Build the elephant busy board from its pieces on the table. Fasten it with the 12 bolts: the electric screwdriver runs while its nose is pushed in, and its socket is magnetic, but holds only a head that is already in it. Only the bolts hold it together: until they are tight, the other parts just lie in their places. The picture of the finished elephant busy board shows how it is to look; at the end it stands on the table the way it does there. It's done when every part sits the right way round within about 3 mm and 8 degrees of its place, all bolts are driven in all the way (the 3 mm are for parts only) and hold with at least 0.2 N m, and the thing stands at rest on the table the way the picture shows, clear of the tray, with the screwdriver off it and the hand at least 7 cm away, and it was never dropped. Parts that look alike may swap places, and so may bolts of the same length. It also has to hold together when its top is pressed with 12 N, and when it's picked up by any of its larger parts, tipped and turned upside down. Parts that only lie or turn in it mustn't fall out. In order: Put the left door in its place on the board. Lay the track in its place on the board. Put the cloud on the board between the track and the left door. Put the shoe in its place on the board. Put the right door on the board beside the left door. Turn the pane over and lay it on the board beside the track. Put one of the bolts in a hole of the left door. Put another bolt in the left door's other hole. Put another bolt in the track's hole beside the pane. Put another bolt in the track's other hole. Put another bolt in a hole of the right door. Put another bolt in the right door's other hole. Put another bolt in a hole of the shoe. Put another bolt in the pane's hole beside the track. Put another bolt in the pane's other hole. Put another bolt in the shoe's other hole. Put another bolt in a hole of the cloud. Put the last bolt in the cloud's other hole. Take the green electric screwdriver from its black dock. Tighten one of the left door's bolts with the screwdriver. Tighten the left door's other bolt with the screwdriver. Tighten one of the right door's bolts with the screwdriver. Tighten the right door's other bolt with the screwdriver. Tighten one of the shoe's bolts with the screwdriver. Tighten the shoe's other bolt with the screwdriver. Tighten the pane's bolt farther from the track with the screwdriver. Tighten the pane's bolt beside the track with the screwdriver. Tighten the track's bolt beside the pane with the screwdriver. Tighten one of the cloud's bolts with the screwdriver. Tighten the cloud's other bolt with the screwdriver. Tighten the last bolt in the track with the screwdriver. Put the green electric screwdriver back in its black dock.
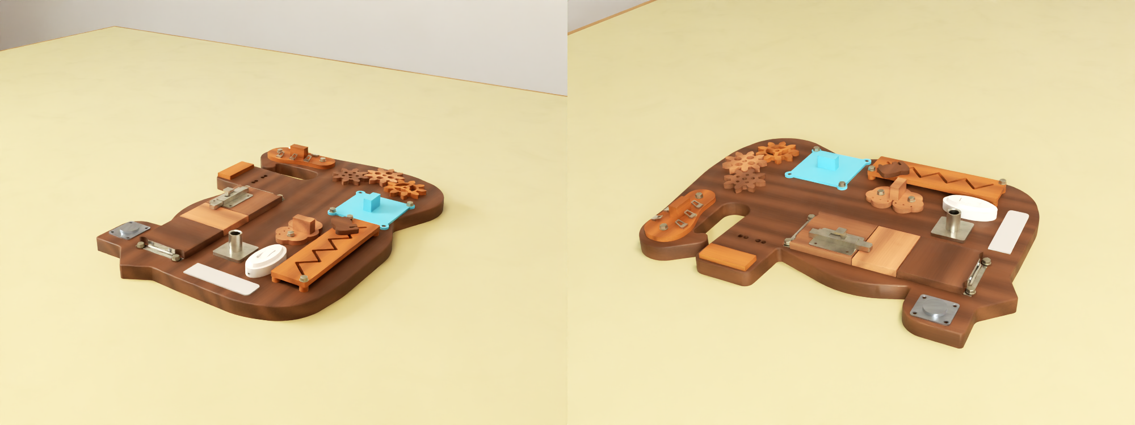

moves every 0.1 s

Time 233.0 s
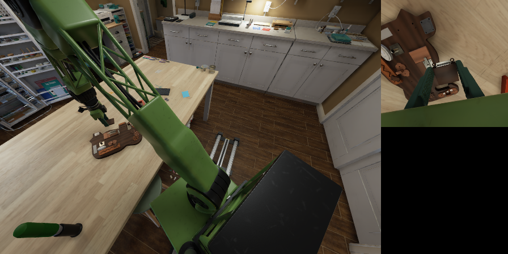C552 R361665390501600503461497592050e416509345

B489525536
B494512518
hold
hold
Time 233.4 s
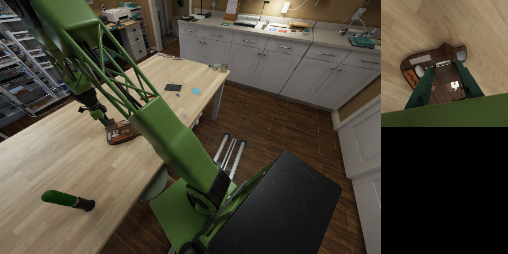C552 R361665390501600503461497592050e418509350

hold
hold
hold
hold
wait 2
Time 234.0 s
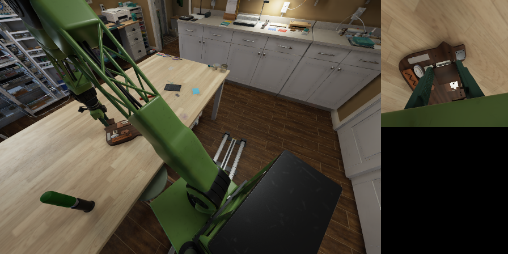C552 R361665390500600503461498592050e418509350

hold
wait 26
R500507500
R499517499500500501500
R499523499
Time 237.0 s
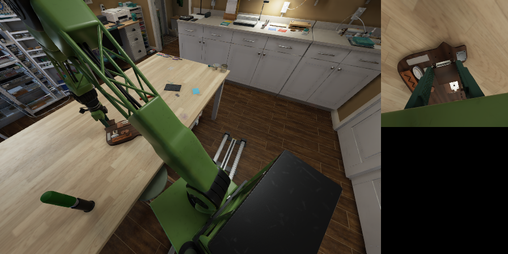C552 R361669390500600503461498592050e417511351

R499520499500499501500
R499514499
R500510499
R500506500
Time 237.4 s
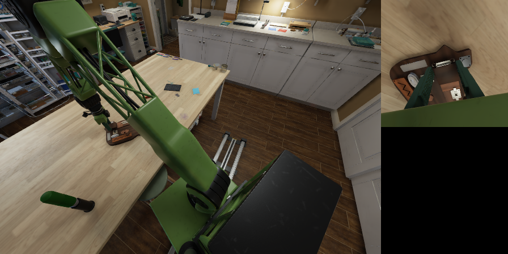C552 R360675390499600503460497592050e413514353

R500504500
R500502500
hold
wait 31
R500501500
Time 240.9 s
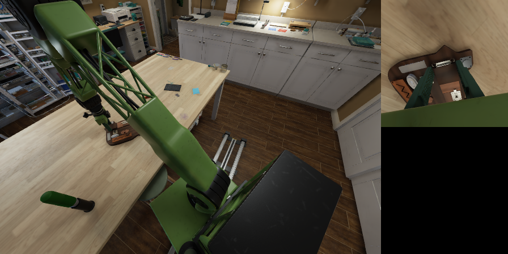C552 R360676390499600503460497592050e413515353

R500503500501501499500
R501505500
R501504500501501499500
hold
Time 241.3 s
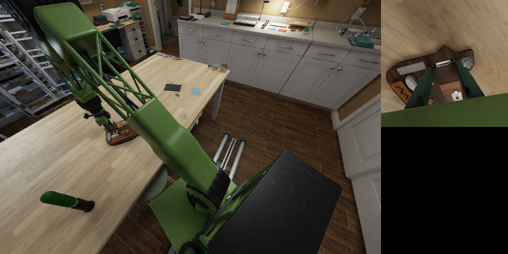C552 R361678390500600504461497592050e412516353

hold
R500500500
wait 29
R500500500500500500515
R500499500500500500506
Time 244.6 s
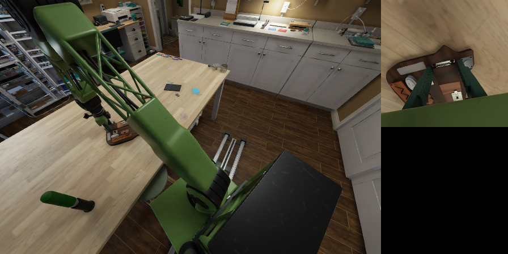C552 R361678390501600504461497592063e412516353

hold
hold
hold
hold
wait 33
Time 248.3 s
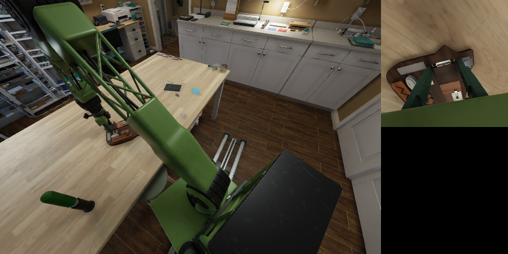C552 R361678390501600504461497592056e412516353

R500495500
R500482500
R504472503501502499500
R512471511502506496500
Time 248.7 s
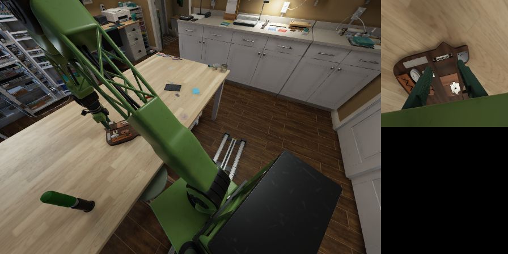C552 R362669391502600505463496593056e415512351

R522479521502511493534
R530489531502515490500
R536497536502518487500
R539501537502520486500
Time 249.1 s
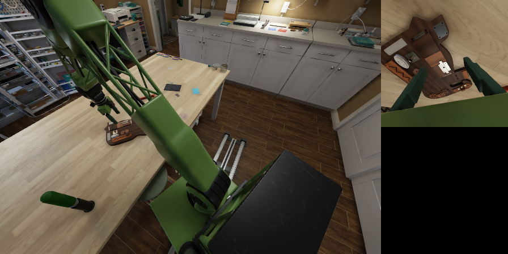C552 R376665404519598505485498599091e420510356

R540499536502520486500
R540499536500520486500
R539500536499520486500
R540500536498520486500
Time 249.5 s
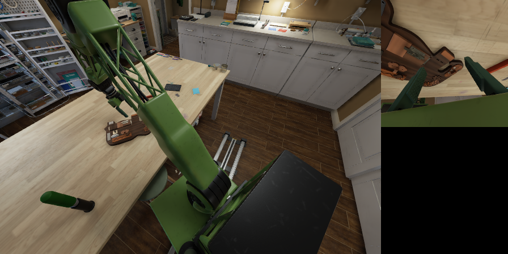C552 R391665417536593498511498599090e423516368

R540499534497519487500
R539500535496519487500
R539498535496520487500
R538499535495520487500
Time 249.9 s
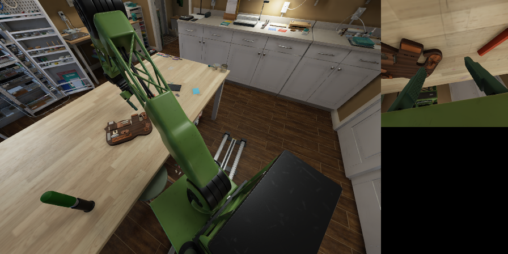C552 R411664433550584478543499590090e429525384

R538499534493520488500
R537499533492520489500
R537499533492520489500
R536499534491519489500
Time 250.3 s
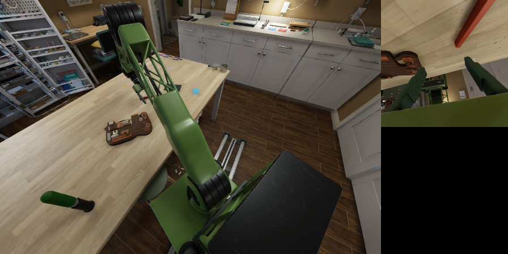C552 R425663446553573456565499576090e437537403

R535499533490519491500
R534499531490519492500
R530498527491516493500
R522500521493512495500
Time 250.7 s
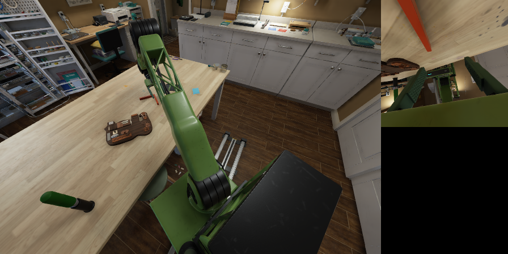C552 R441662459545558432584500555090e449551419

R513499513496508497500
R506500506
hold
hold
hold
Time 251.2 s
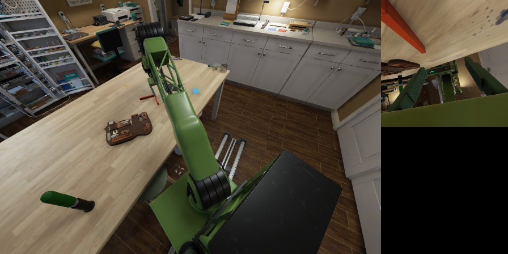C552 R443662462542556428586500550090e453555424

B501499498
B503493489
B506482472
B511472454
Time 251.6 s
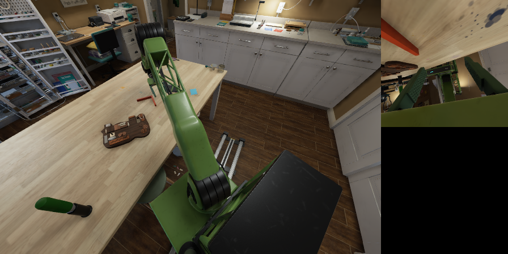C552 R443662462543556429586499551090e456555426

B515465442
B517462437
B518464440
B517471449
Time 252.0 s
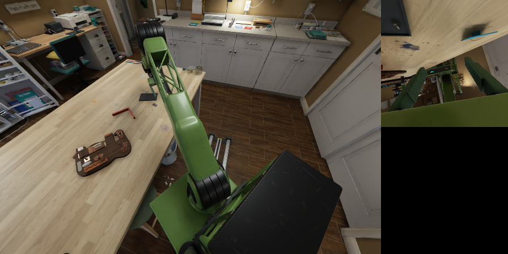C552 R444662462542556428586500550090e453555423

B513480464
B506491482
hold
hold
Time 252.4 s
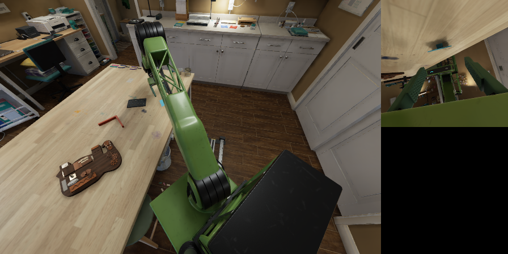C552 R443662462542556428586500550090e453555424

R500500500
hold
hold
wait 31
R500500500500500500496
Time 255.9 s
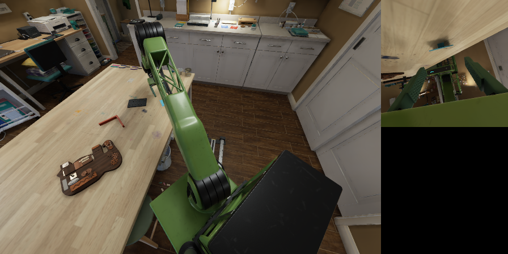C552 R443662462542556428586500551090e453555424

R500507500500501500500
R501516499
R501520499500502499500
R500516499
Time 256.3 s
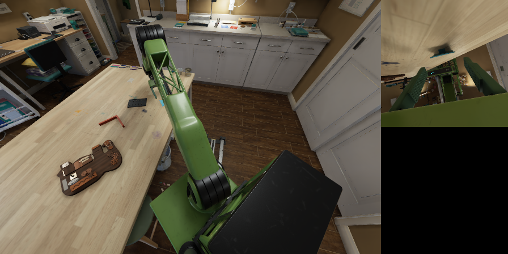C552 R444668461541555428587499549086e453558425

R500510500500501500500
hold
hold
hold
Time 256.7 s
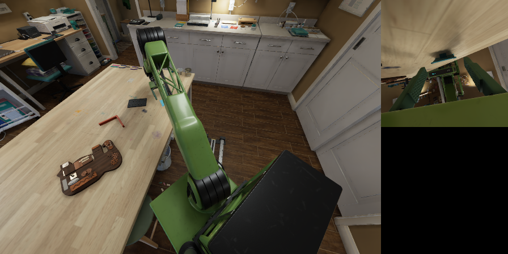C552 R444670461541555427588499548086e453560426

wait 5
R500502500500500500483
R501508499
R502514498499501500500
R502513497
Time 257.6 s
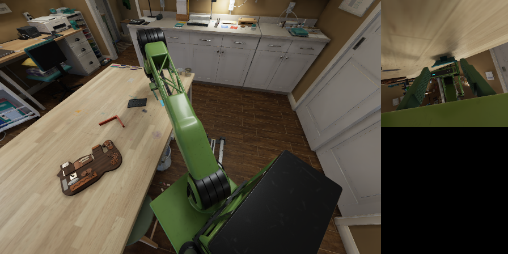C552 R444673461540555427588499548069e453562427

R502509496
R501504497
R501503499
R500502500
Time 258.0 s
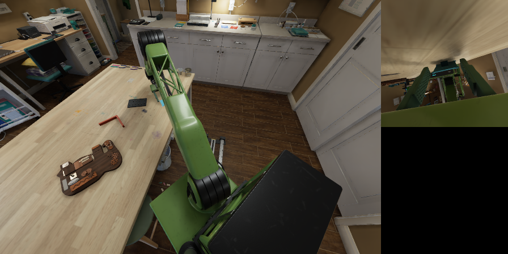C552 R445676460540555426588499548069e453563428

hold
R499501500500500500494
R500500500
hold
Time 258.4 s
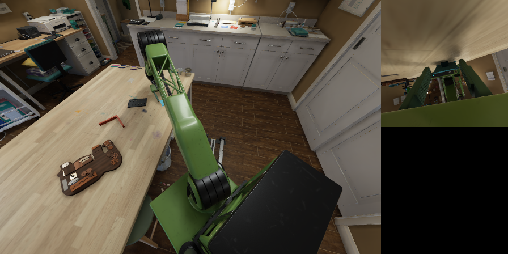C552 R444676460540555426588499548063e453563428

hold
hold
hold
R500500500500500500495
hold
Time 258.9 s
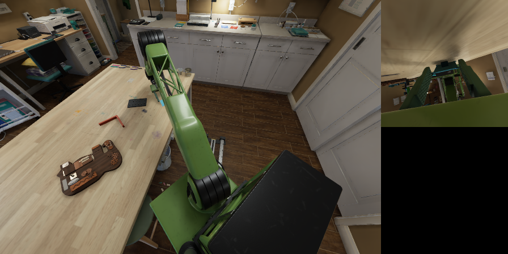C552 R445676460540555426588499548062e453563428

hold
hold
R500500500500500500496
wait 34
R500497500
R500485500
R498473499501498501500
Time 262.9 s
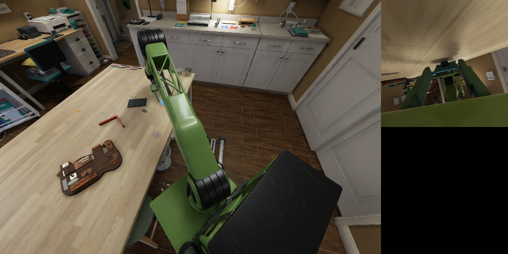C552 R445674460540555426588499548061e453561427

R492471494504494502500
R485477489507489504500
R478485485509484506500
R474490483510481508500
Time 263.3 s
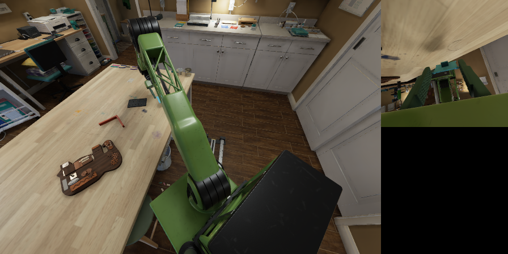C552 R440664457545562436582500557061e448548417

R471493482511479510500
R472493482511479511500
R471493482509480512500
R471494482508480512500
